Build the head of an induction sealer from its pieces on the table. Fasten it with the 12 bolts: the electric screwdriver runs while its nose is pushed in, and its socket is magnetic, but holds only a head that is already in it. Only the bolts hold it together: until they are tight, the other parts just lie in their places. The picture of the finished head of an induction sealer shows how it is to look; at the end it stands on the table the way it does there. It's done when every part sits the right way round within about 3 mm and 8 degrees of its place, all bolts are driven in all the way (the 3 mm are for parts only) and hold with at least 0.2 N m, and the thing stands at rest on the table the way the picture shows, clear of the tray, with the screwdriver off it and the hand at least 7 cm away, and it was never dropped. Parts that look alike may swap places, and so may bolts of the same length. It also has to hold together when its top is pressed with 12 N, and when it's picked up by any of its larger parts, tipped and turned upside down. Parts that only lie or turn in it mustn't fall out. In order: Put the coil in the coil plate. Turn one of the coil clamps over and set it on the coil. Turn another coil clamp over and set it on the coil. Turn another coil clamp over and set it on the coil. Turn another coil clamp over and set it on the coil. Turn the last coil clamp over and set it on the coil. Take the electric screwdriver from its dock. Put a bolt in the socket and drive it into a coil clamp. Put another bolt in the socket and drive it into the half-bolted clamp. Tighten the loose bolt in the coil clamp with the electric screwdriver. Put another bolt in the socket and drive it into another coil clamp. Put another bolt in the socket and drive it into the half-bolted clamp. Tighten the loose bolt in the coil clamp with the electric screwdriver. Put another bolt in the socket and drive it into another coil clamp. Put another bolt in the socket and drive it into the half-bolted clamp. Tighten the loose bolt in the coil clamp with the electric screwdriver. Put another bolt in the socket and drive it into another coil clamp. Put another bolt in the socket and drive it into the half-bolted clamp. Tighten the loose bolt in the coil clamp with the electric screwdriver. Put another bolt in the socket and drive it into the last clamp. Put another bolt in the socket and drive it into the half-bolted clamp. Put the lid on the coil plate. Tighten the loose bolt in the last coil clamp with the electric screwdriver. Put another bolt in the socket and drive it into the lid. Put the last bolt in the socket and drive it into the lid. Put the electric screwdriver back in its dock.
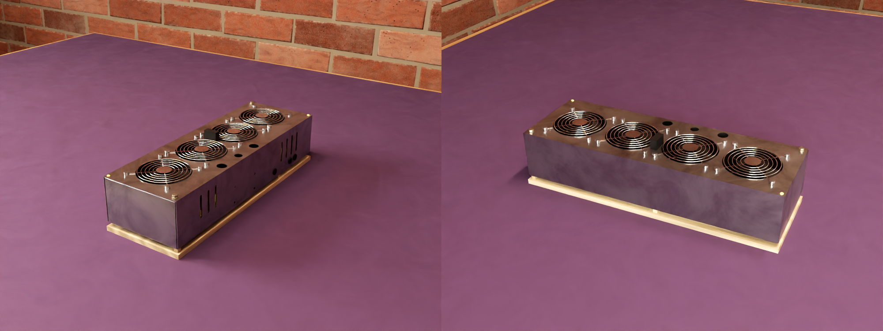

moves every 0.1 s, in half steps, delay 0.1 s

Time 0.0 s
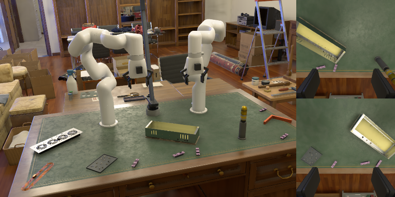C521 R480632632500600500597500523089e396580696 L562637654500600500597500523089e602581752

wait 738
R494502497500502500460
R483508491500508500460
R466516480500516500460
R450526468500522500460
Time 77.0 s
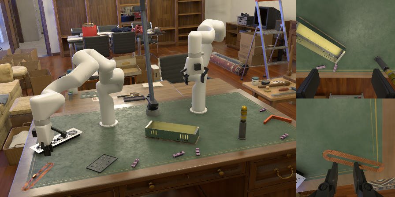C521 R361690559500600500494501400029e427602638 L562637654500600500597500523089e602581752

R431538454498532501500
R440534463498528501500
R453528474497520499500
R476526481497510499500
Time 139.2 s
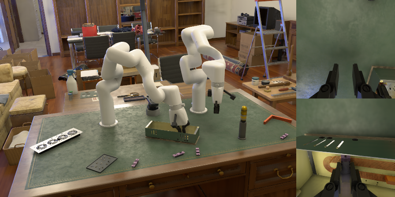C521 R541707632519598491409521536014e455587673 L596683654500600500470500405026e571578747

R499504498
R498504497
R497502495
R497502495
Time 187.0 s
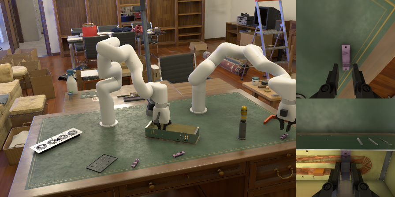C521 R511708646499600498407500537020e440579680 L689701621500600500565500424026e631602702

L502522499
L500536500
L501542502
L500538500
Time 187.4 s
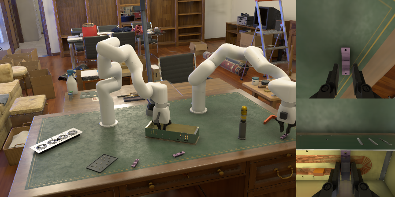C521 R511708646499600498407500537020e440579680 L689707620500600500565500424026e632605701

L498532501
L499516498
hold
hold
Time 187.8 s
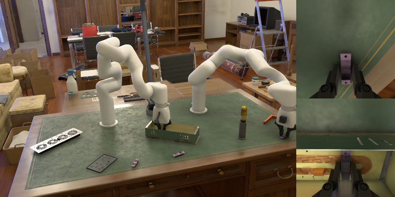C521 R511708646499600498407500537020e440579680 L689712621500600500565500424026e633606700

L499500498500498500474
hold
hold
hold
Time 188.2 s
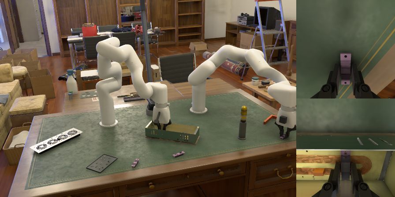C521 R511708646499600498407500537020e440579680 L689712620500600500565500424017e633607700

hold
hold
hold
hold
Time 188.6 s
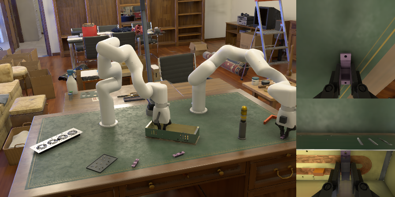C521 R511708646499600498407500537020e440579680 L689712620500600500565500424016e633607700

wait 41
L500498500
R500490500 L497488499500502500500
R498474501502500499506 L492472498499504503500
R501458490502500492500 L471456489498510508500e497486515
R502452478505498484500 L447446479495518516500
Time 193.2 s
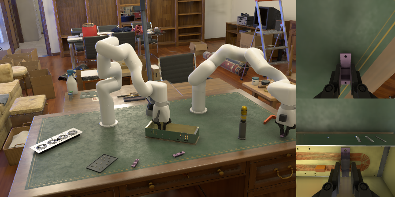C521 R511704645501600499407502537021e437578683 L686707620498600499563501422016e632604702

R503448464508496473500 L423446470493526525500
R506444453509496463500 L410446463491530528500
R505440444508496457500 L401452462488532532500
R505438447509496456500 L399452458485532531500
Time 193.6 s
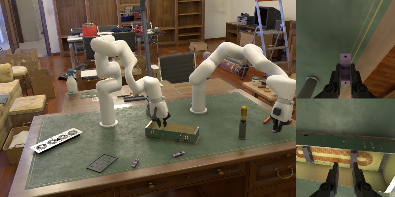C521 R512692636525597504409522535026e431576689 L669696613480598495545505411016e631602704

R502438446509494456500 L399452458484532532500e508504507
R502440446509494456500 L399454458481532531500
R503438443508496457500 L398454461479532532500
R503440448508496457500 L397454464478530531500
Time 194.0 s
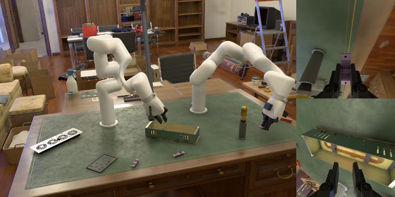C521 R513680626552585512418546534026e427576691 L648686604459590490524500403016e632602705

R504436442507496455500 L395454472476528532500
R503440443508496457500 L396454478476528530500e512504516
R503438443508496454500 L398450482473526529500
R502438446507496455500 L395450481472526527500
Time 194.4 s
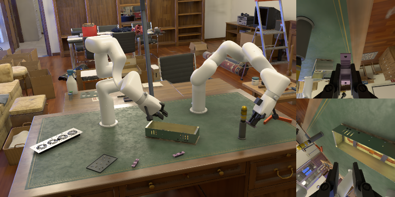C521 R513667614575564517435567534026e427576686 L627677599439578486505486401016e633602707

R503436443507498455500 L393448485470524528500
R503434443507498455500 L391448490468524529500e516508521
R500438447507496455500 L396450494467520528500
R499438445507498455500 L397452496466518526500
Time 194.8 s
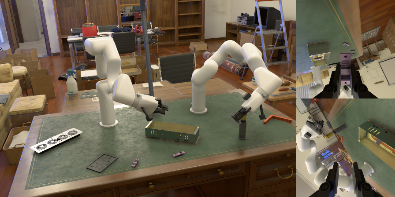C521 R514654603590537521457583536026e428578678 L606666597423561482494464407016e636603710

R504436445508498454500 L390450496465518527500e520518516
R515438453507498455500 L395452497466516526500
R530446463505498460500 L394452500465514527500
R546460479504498470500 L392450499464512525500
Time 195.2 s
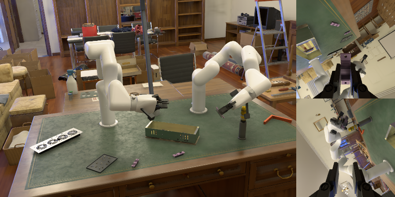C521 R517641593597508522484590539026e430581667 L583656596411542479491441420016e640607713

R551476497504498482500 L395454502464510525500e527540499
R541492504 L394454503464510525500
R523498503 L395456504463506523500
R508502502 L394456507463504523500
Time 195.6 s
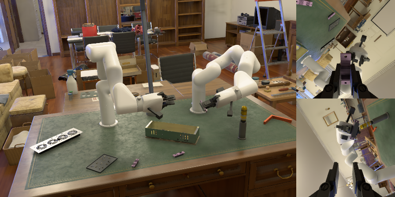C521 R524638593597500523490591540026e433583664 L562646596405521477498421438016e644615711

L402462509466504521500e522564474
L414466507471502518500
L442474503478500515500
L460482502485500511500
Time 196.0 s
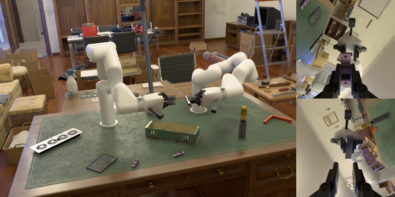C521 R525638593597500523490591541026e433583664 L545639597403504477507411456016e647626706

R500500500 L479490500
hold
L498500501498500501500
hold
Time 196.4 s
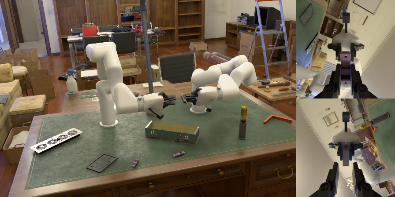C521 R525638593597500523490591541026e433583664 L542638597403500477510409459016e648628704

L500502500500500500500
hold
hold
hold
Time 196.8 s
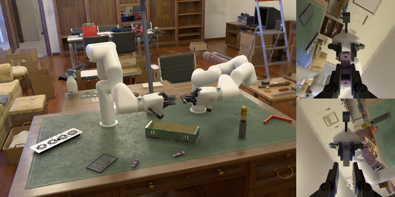C521 R525638593597500523490591541026e433583664 L542638597403500477510409459016e648629704

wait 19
R511502503
R525502507502500499500
R536504512502500499500
R537502509
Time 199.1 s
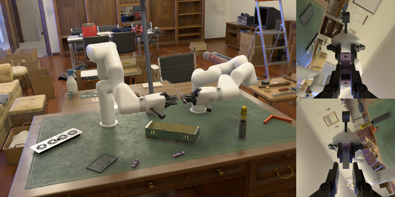C521 R529638594597499523491591541026e434583664 L542638597403500477510409459016e648629704

R532500505
R527500508
R516500505
R508500502
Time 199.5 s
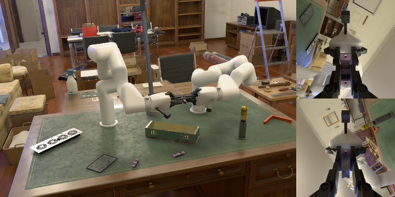C521 R535638596597499523491591541026e435584663 L542638597403500477510409459016e648629704

hold
R500500500500500500474
hold
hold
hold
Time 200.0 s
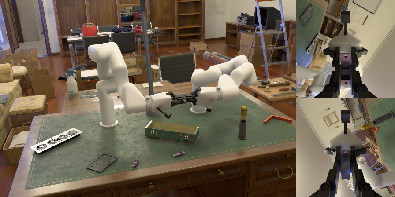C521 R535638596597500523491591541017e435584663 L542638597403500477510409459016e648629704

hold
hold
hold
hold
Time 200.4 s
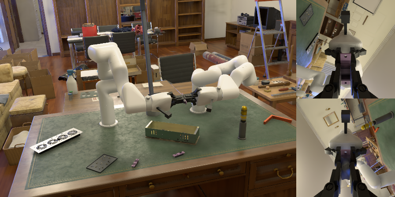C521 R535638596597499523491591541015e435584663 L542638597403500477509409459016e648629704

hold
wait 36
Le492478502
Le479440503
Le464412504
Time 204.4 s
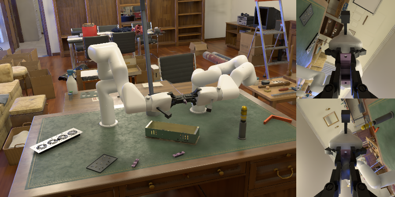C521 R535638596597500523491591541014e435584663 L542638597403500477510409459016e646624705

Le450400505
L500500500501500497500e437398506
Le425398505
Le414406502
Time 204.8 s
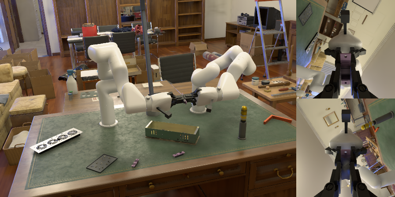C521 R535638596597499523491591541014e435584663 L542638597403499477510409459016e635604705

Le409416501
Le402426498
R499500498500502500500 Le401438496
Le406452496
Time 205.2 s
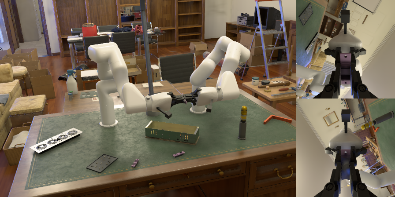C521 R535638596597499523491591541014e435584663 L542638597403500477510409459016e616590705

L499500498501498497500e415464495
Le426474496
Le435480495
L500502500501498497500e442486496
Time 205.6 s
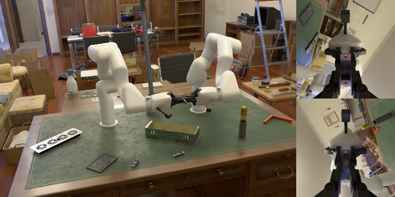C521 R535638595597499523491591541014e435584663 L542638597403500477510409459016e601584703

L500500500e448490497
hold
hold
hold
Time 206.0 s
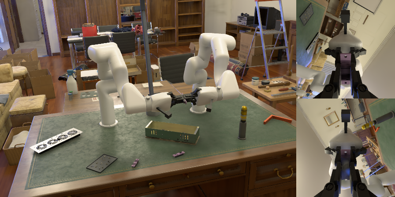C521 R535638595597499523491591541014e435584663 L542638597403501477509409459016e595583702

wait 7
L502500499499498498515
L502500499500498500509
R500500500
hold
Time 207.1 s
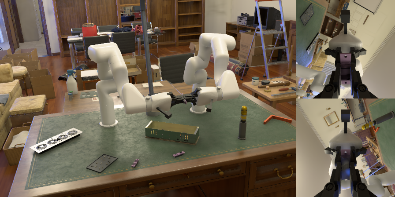C521 R535639595597499523491591541014e435584663 L542638597403501477509409459019e595583702

hold
hold
hold
R494502501 L509500504
R485504502499500503500 L523500508
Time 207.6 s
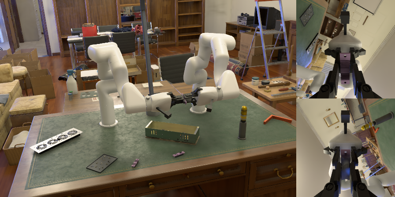C521 R535639595597499522491591541014e435583664 L542638597403501477509409459026e595583703

R484520509497500515500 L540500510
R495540524495502528500 L548500512
R509564545494502542500 L549506518503500496500
R510580554492504555500 L547514526508500486500
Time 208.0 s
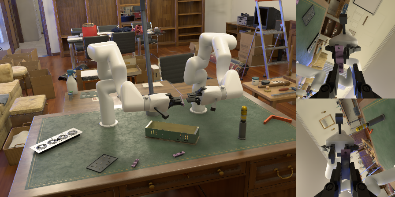C521 R533644599597512522480590540014e434581669 L550638600403501476509409459026e596582705

R508586560489506561500 L546526541516500471500
R504590560488508564500 L549538555524500457500
R504588560488508564500 L558550566530496447500
R506586559487508562500 L557556573531494441500
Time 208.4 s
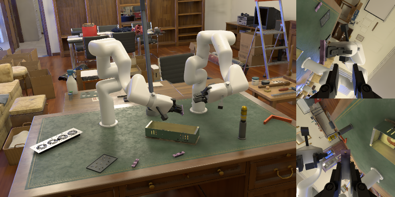C521 R534662610584552516446576536014e434578678 L560645609406526477490416447026e591578715

R508582560488510560500 L558556575530492439500
R507582558487510558500 L563562579531492437500
R506574552487510554500 L562560578529490438500
R506570547488508548500 L562560578527488439500
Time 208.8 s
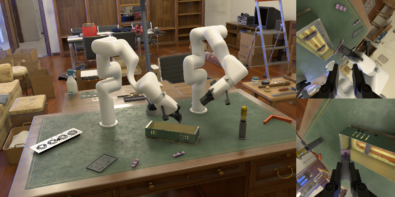C521 R535679622557582506422552534014e438578681 L573657625427565482463439430026e580575729

R505566545487508542500 L561556576526486437500
R505564541489508538500 L566554576525486435500
R504562539491506533500 L566552576524484436500
R501558530492506527500 L567556575520484438500
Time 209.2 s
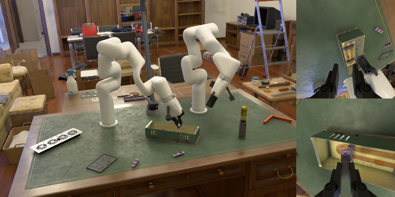C521 R536693631531595497411530535014e445581680 L586668640462592490452472417026e570577741

R500546521494504517500 L556552563517486445500
R501536513497502511500 L542550550514488455500
R499522503 L526544534508492470500
R501508502 L511536519505498484500
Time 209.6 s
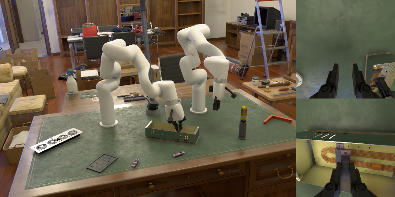C521 R536702635520598493409521537014e450583679 L596678652495600499456497410026e562579745

R500502500 L502522508501500493500
L499510503
hold
hold
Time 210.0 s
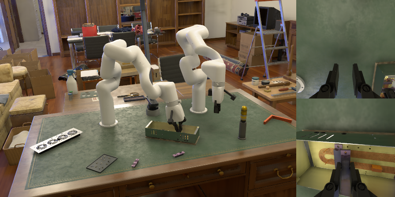C521 R536702635520598493409521537014e451583679 L597682654500600500456500410026e562579745

hold
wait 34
R499508498497500499500
R497520499496500497500
R496526500496500497500
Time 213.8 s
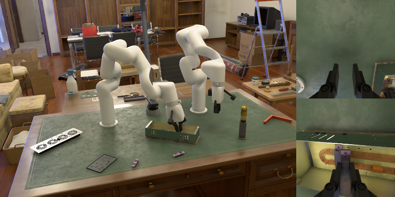C521 R536704635520598492409522536014e451583679 L597682654500600500456500410026e562579745

R497522499
R500514500499502498500
R498510501
R501504502
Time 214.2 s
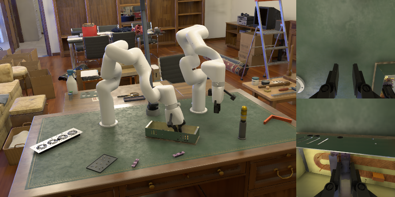C521 R536707635521597490410523537014e453584678 L597682654500600500456500410026e562579745

hold
R500504504
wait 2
R500506504
R501506506
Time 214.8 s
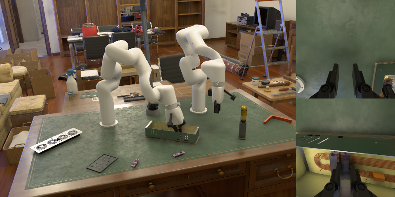C521 R536707635522597490410524537014e453584678 L597682654500600500456500410026e562579745

hold
hold
R499502498
hold
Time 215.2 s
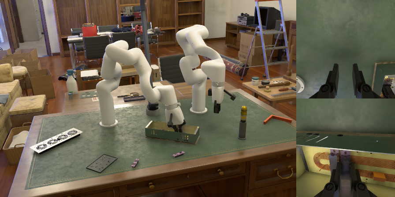C521 R536707635522597491410524537014e453584678 L597682654500600500456500410026e562579745

hold
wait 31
R498502497
hold
R496502497500500500514
